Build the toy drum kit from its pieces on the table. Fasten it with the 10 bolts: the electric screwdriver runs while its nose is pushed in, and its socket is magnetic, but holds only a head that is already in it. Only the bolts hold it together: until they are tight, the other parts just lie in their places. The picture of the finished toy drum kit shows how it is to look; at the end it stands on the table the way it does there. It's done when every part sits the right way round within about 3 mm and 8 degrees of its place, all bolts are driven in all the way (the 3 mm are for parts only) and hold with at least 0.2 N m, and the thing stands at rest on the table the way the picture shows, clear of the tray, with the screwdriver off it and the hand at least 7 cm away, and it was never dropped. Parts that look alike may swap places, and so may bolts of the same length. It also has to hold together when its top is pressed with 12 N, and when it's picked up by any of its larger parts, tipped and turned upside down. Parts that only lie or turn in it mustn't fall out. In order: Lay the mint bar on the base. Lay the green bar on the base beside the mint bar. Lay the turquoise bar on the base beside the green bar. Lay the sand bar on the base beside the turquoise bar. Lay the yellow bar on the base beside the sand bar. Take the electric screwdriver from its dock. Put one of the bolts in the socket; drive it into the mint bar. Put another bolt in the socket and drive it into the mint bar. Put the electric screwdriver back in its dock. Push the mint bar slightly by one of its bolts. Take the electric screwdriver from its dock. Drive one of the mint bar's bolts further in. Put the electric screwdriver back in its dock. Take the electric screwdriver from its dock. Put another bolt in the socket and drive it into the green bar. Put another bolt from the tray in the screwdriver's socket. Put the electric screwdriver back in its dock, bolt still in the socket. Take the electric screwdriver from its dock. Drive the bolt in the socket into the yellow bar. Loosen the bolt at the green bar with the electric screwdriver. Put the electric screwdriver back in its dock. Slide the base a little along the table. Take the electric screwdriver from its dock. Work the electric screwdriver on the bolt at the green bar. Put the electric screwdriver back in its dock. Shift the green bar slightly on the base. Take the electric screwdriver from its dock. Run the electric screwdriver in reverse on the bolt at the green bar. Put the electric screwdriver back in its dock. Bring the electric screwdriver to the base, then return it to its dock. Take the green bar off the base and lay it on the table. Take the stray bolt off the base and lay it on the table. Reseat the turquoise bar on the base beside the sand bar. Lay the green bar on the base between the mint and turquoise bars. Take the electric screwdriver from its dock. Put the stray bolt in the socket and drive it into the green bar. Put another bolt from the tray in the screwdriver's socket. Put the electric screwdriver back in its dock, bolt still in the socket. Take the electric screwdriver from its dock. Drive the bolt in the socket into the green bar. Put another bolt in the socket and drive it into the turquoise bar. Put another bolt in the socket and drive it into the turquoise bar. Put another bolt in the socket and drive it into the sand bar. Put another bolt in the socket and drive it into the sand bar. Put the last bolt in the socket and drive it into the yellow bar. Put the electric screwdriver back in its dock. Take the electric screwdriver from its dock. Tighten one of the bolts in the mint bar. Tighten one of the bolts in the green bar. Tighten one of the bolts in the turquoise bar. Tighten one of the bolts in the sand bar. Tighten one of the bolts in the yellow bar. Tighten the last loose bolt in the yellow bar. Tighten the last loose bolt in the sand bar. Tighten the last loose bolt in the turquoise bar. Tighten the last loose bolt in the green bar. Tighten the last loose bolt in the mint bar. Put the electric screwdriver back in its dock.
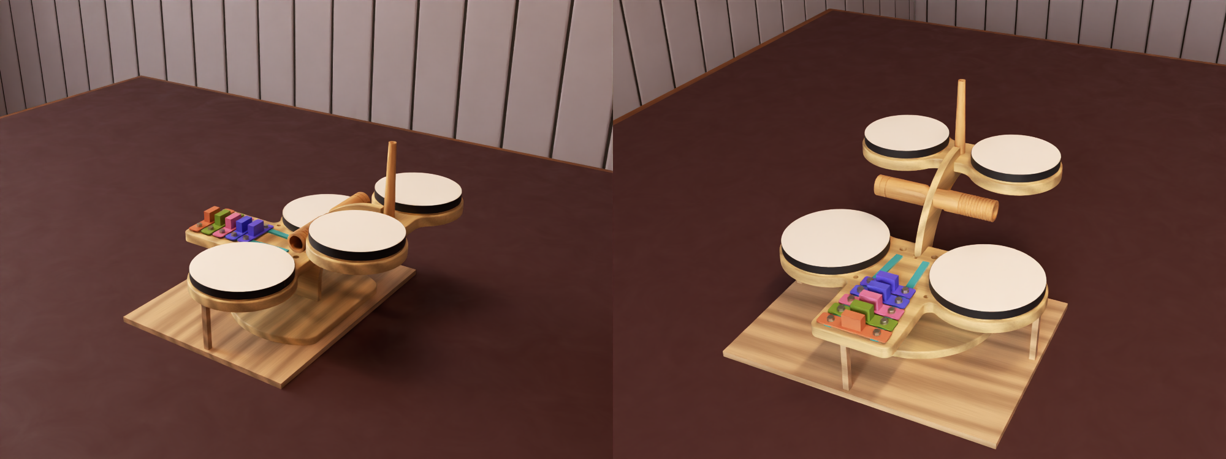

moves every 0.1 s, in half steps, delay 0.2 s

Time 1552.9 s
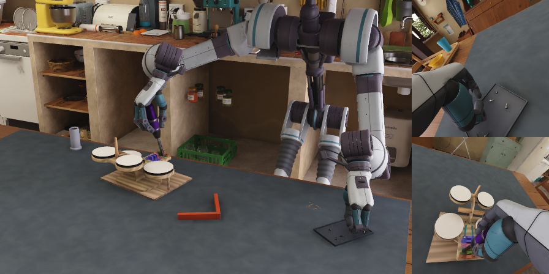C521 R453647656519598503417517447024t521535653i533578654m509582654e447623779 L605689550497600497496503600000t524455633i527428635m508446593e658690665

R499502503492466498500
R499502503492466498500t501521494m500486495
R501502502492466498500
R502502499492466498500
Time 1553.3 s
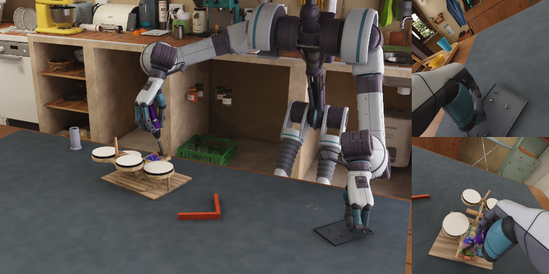C521 R453647656518598502432513428024t521535653i533578654m509582654e447619787 L605689550497600497496503600000t524455633i527428635m508446593e658690665

R503502501491466501500
R501502502491466501500
R502500503492466498500
R501500502492466498500
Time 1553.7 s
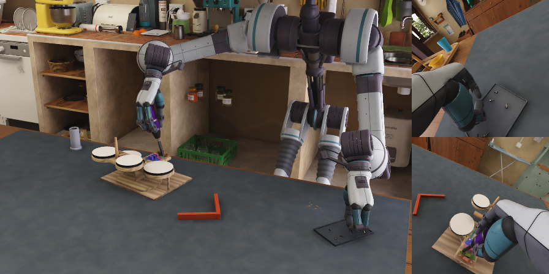C521 R454647656517599500452509413024t521535653i533578654m509582654e447615792 L605689550497600497496503600000t524455633i527428635m508446593e658690665

R499500503492466498500
R499502503493466500500m500487495
R499500503493466500500
R499500503492466498500t500520494i499493498
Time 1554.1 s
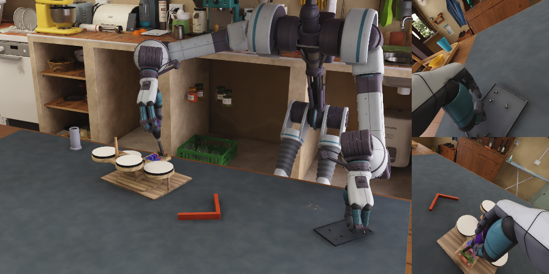C521 R454647656518598499475504403024t521535653i533578654m509582654e447612795 L605689550497600497496503600000t524455633i527428635m508446593e658690665

R498500501492466498500
R500500500493466500500
R500500500493466500500
R500500500493466500500
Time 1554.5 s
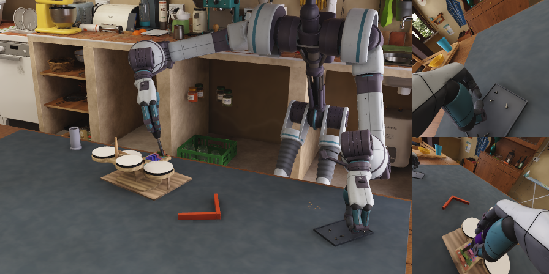C521 R454647657518598498500498400024t521535653i533578654m509582654e448614795 L605689550497600497496503600000t524455633i527428635m508446593e658690665

R501500502493466500500
R501502502493466500500
R498502501493466500500t501520494
R498500501494466499500
